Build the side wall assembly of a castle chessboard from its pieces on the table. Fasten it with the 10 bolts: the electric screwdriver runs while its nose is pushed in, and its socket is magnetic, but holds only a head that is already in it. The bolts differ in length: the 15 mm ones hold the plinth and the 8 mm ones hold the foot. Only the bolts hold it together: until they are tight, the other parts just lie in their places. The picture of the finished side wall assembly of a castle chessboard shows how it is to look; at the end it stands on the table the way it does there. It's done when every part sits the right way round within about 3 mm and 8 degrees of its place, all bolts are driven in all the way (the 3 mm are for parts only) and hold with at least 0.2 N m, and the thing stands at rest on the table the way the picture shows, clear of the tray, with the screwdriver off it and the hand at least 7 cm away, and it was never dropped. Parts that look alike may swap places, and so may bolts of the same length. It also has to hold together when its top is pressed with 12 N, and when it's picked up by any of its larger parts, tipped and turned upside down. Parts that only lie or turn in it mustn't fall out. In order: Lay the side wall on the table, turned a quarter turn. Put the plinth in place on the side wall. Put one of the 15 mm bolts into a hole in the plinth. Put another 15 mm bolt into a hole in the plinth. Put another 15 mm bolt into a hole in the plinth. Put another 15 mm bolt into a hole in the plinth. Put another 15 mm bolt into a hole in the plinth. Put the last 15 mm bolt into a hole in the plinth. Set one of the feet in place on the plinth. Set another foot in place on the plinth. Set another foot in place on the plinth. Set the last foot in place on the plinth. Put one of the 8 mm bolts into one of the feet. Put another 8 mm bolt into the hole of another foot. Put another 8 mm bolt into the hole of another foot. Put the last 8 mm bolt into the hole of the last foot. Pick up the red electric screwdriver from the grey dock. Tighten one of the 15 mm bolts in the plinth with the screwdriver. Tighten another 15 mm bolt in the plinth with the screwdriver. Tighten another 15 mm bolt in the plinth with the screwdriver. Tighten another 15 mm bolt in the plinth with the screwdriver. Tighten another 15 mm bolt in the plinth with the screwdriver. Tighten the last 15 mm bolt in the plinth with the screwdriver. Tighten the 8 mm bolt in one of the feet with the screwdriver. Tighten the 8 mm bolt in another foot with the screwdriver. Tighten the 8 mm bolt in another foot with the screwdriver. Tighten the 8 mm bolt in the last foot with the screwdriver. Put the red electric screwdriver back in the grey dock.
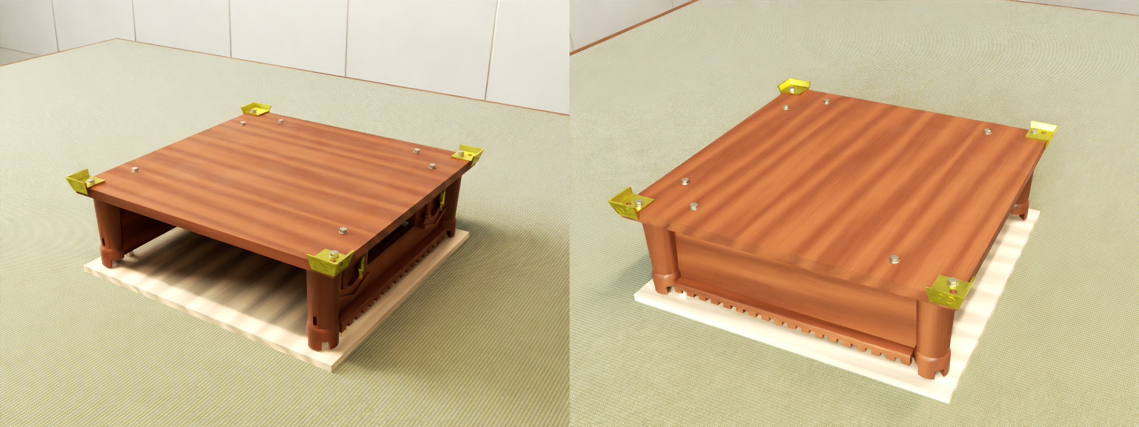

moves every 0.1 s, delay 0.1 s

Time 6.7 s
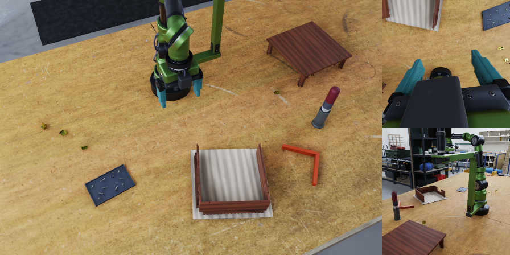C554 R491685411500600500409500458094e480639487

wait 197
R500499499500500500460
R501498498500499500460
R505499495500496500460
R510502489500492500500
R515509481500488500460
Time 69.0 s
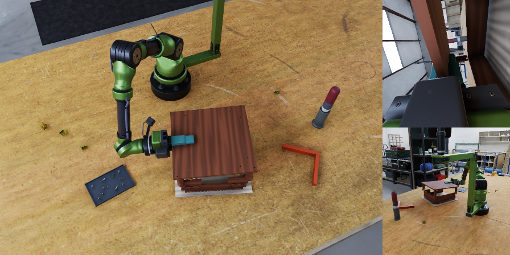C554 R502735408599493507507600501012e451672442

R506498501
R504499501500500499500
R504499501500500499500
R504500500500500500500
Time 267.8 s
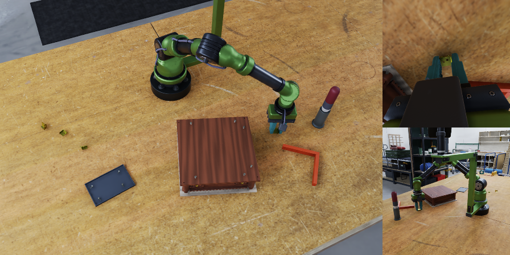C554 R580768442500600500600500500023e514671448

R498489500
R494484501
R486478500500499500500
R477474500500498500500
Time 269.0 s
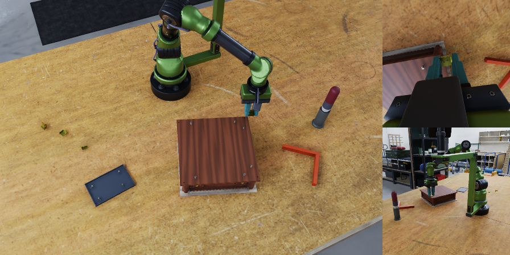C554 R552742444501600500600499507023e486648463

hold
hold
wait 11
R500501500
R500502500
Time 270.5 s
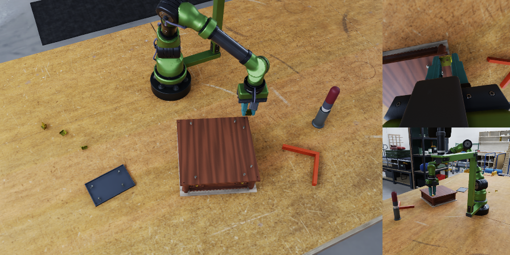C554 R550742444500600500600500507023e485647464

R500504500
R499505500
R499505500
R499505499
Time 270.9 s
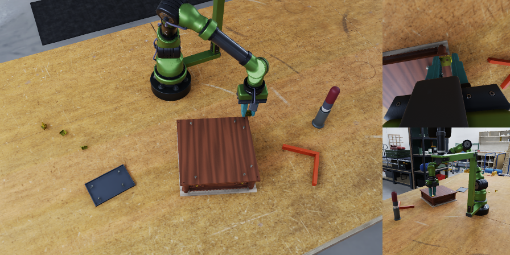C554 R550743444500600500600500507023e485648464

R500505499
R500505500
R500504500
R500504499
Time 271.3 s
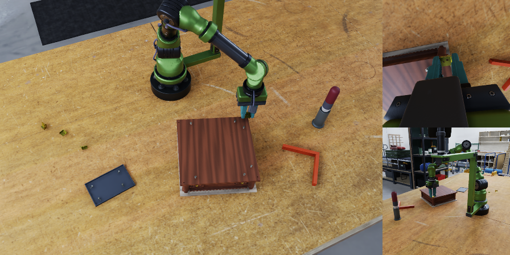C554 R550746443500600500600500507023e486648462

R500503499
R499502499
R499501499
R499501498
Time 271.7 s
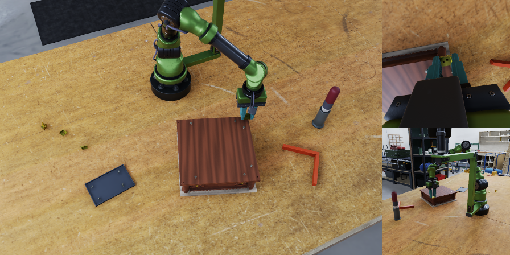C554 R550747443500600500600500508023e486649462

R499500498
R499500498
hold
R499501498
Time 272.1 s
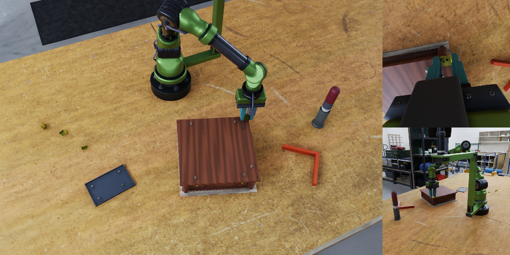C554 R550747443501600500600499508023e486649461

R499502498
R499503498
R499503499
hold
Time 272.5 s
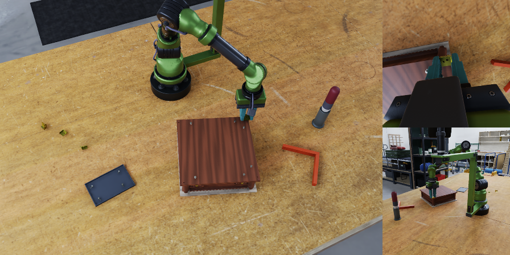C554 R550748443501600501600499508023e486649461

hold
hold
hold
hold
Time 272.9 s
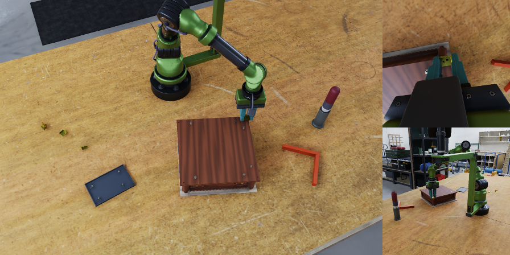C554 R550748443501600500600499508023e486649461

R498501499500500500515
R498501499500500500510
hold
hold
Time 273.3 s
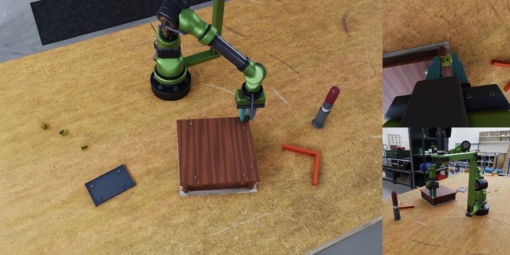C554 R550748443501600501600499508023e486649461

hold
hold
R501500500500500500507
R501499500
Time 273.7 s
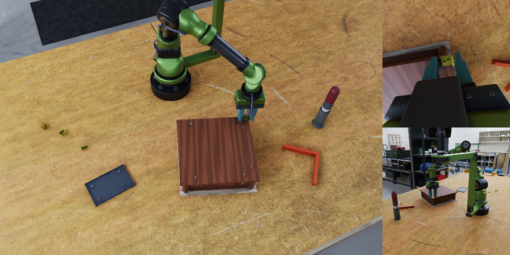C554 R549748442501600500600499508033e486649461

R500497500
R500492500
R500488500
R500486500
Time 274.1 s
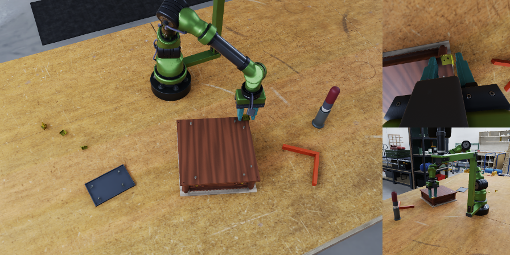C554 R549746442501600500600499507040e485649462

R501486500
R501490501
R500494501
hold
